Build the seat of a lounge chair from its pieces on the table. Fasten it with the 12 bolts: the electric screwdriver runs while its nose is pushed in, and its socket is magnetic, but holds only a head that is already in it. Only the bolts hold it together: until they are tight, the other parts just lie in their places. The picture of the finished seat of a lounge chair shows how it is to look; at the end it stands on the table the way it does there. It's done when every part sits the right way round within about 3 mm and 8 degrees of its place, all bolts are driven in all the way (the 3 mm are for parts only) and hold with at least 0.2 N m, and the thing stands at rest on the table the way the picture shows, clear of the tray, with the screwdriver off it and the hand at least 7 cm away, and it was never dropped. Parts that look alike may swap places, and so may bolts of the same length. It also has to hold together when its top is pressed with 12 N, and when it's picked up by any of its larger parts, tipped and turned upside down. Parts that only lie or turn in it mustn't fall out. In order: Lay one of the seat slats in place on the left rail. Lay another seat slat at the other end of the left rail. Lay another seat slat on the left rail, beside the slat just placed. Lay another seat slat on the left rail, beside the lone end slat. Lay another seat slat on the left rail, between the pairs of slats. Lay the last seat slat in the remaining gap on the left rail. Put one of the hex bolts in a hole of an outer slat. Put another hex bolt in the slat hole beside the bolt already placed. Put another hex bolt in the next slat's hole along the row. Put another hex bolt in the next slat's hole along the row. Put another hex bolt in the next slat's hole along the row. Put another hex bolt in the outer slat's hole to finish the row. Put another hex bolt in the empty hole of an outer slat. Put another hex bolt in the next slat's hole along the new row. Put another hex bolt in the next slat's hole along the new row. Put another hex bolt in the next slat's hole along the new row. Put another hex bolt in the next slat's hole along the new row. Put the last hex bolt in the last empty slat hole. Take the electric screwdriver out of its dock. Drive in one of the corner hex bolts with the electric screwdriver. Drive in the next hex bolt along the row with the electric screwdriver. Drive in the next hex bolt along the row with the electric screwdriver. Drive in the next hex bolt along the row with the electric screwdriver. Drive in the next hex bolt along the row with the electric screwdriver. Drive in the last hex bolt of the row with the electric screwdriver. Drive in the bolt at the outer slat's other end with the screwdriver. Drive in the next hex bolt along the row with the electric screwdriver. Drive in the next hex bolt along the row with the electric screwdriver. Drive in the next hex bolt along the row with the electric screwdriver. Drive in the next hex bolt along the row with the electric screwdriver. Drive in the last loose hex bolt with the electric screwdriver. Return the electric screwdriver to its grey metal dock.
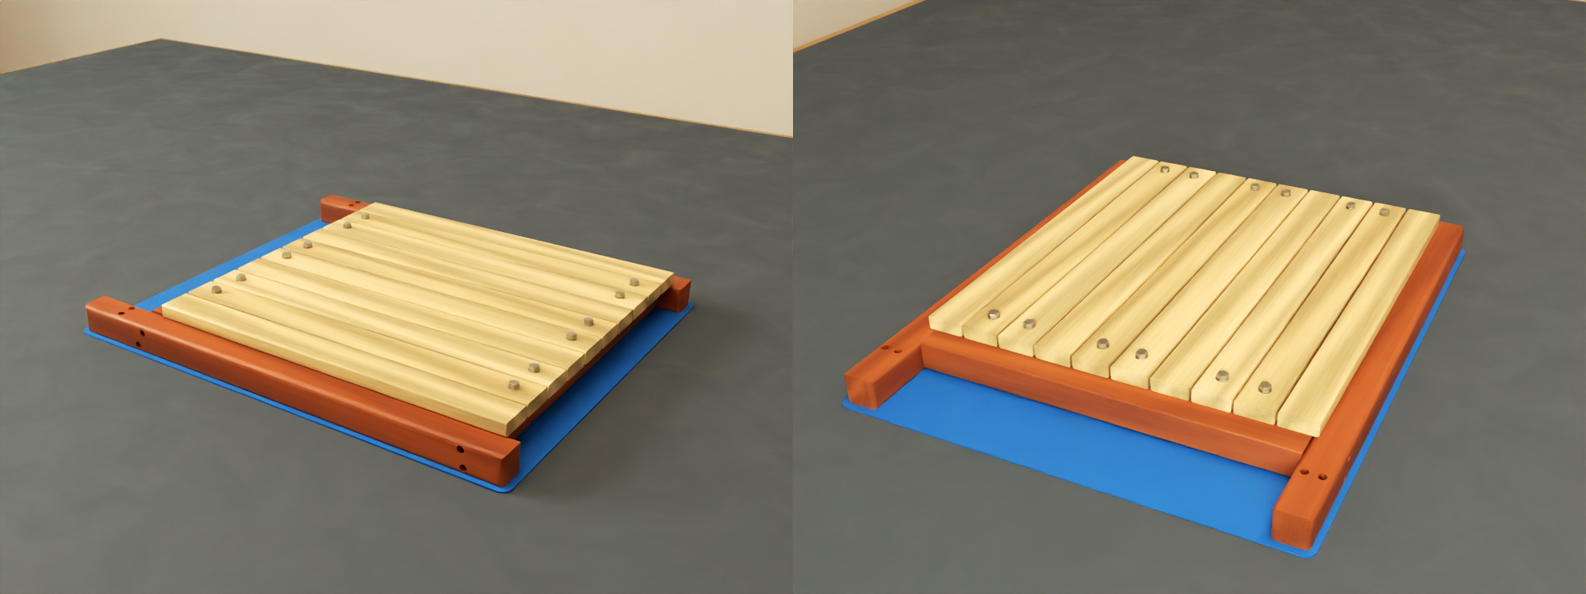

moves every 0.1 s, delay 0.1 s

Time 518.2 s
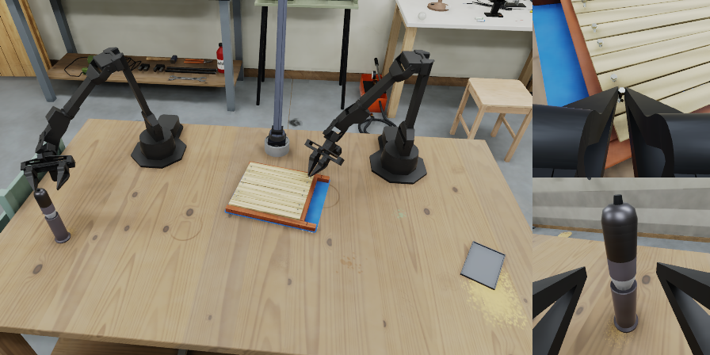C541 R335709471530529409405498468060 L531736527446568451429494570006

L492497502
L492497502
L493497502500501502500
L493497502
L493496501
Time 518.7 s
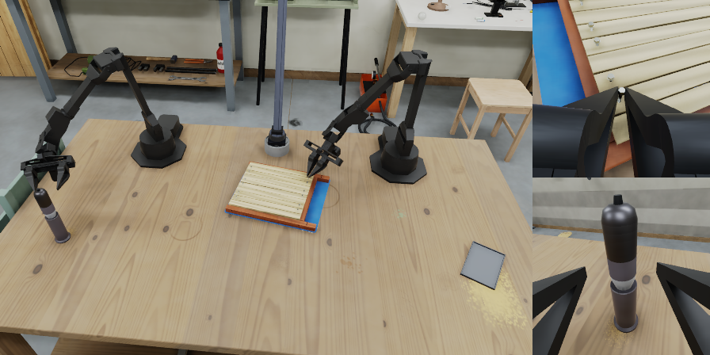C541 R335709471530529409405498468060 L530737528445568451429494571006

hold
L492495500
L492494500
hold
L493495501501500502500
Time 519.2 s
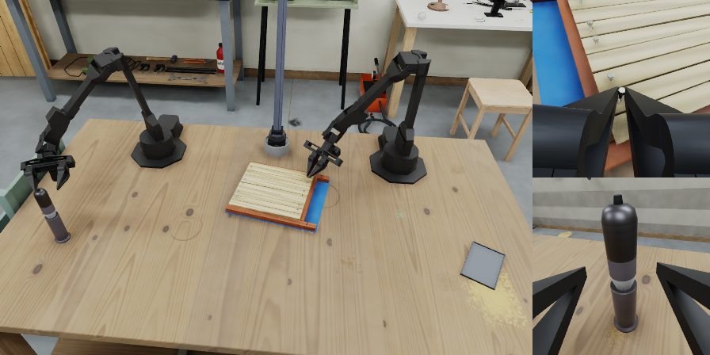C541 R335709471530529409405498468060 L530738528445568451429494571006

L493495501501499502500
L494496501502499502500
hold
hold
L494496501501500502500
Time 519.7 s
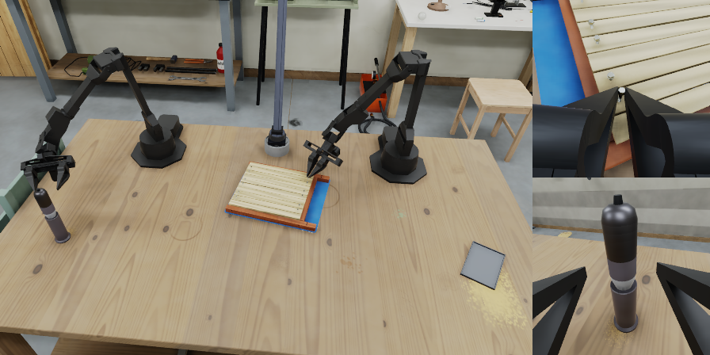C541 R335709471530529409405498468060 L530738528446569451429493570006

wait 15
L495497501500500502500
L498498500498500502500
L500500500495501503500
L501500500493502505500
L501501500492502506500
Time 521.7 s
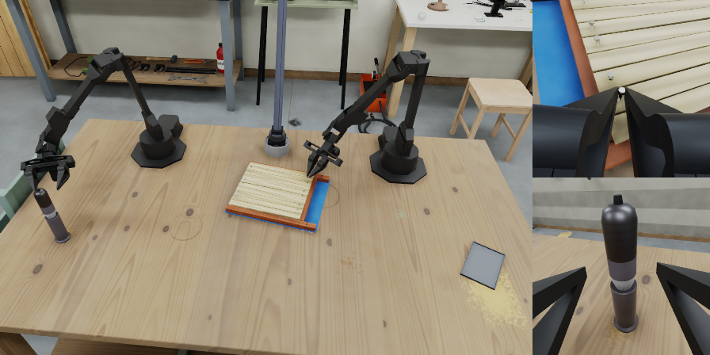C541 R335709471530529409405498468060 L531738528444566449428493569006

L500500500492502507500
L500500500493502506500
L499501500
L500501499496501503500
L500501499
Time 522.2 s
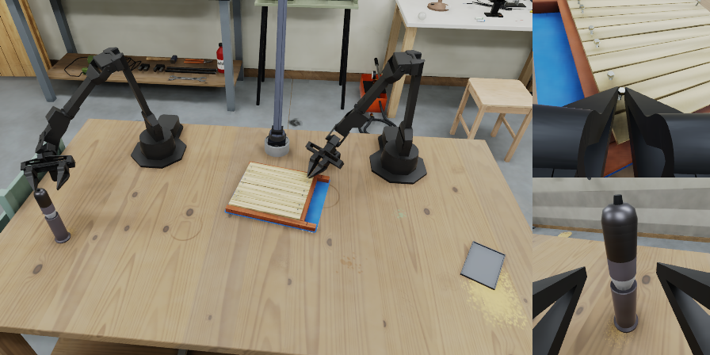C541 R335709471530529409405498468060 L531739528439558446430493571006

L500501499499500501515
L500500499500500500507
L500501498
hold
L500499498
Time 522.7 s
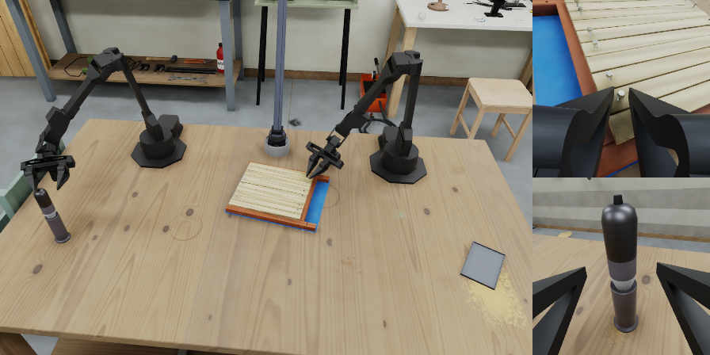C541 R335709471530529409405498468060 L531739529438557446431493572012

L500495499500499501500
L501491500500499502504
L503488503
L504485505500500502500
L504485506
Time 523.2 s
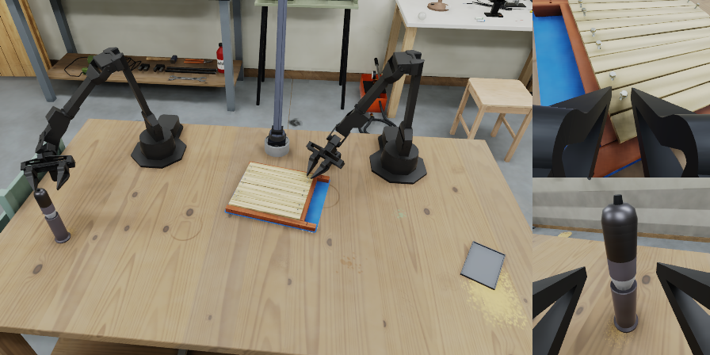C541 R335709471530529409405498468060 L532738529439557445430493571016

L503487505
hold
hold
hold
hold
hold
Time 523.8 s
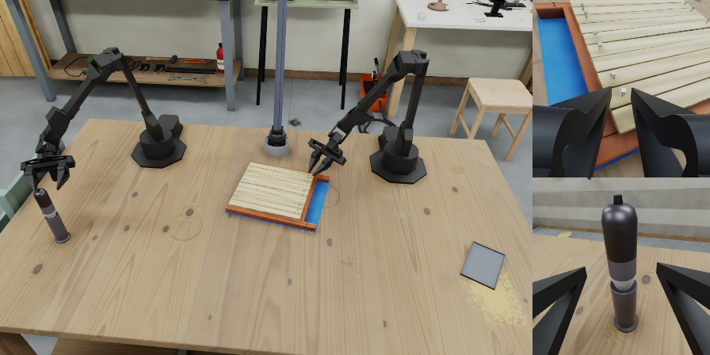C541 R335709471530529409405498468060 L533736530439557445430493571016

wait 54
R499492496 L496490500
R500493491 L494485498500499504500
R502496484 L493479494501497505500
R504499475497499501500 L493473487502492507500
R506500469497498502494 L496469475503486509500
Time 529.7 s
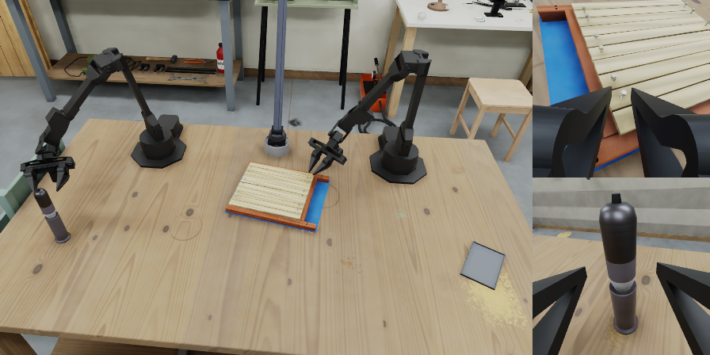C541 R335710469530529409405498468060 L533734529439557445429493570016

R507500467 L501466462505479512500
R506499470498499502495 L507466452506472513500
R505497475 L512468445507467514500
R503495481 L518471444508464514500
R501493486 L523473443508462514500
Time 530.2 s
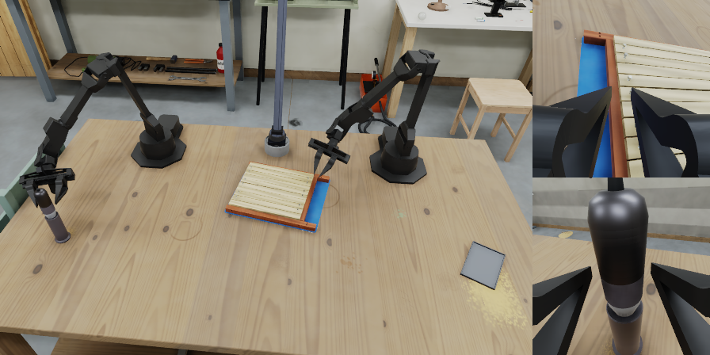C541 R338713459531529410406498467051 L536726514453555431413480544016

R500492490497500501460 L529475445509461515500
R499492493497500501460 L534476447509460515500
R499491495498500501460 L538478450509460515500
L542480453510459515500
L545483457510457515500
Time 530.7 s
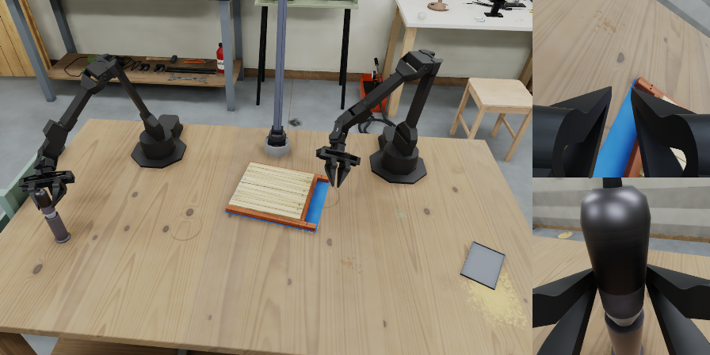C541 R339713457531529409406498467036 L550720493484559421407464491016

L550484461511455516500
L553485467512453517500
L555487473514452518500
L554488480515451519500
L551489486515451521500
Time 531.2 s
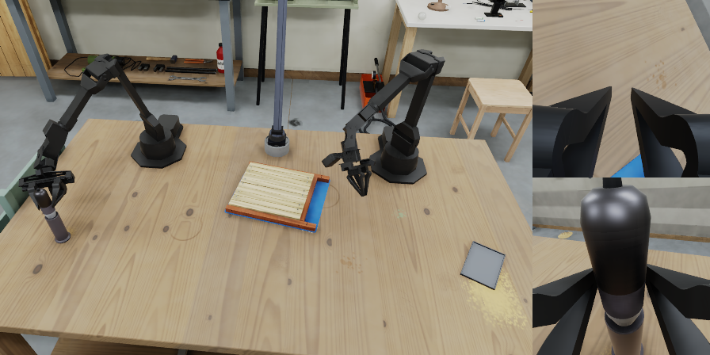C541 R339713457531529409406498467036 L574719480522575437444457429016

L546489491515451522500
L540488494515452524500
L533486497515453526500
L527483498514455528500
L520481498513458528500
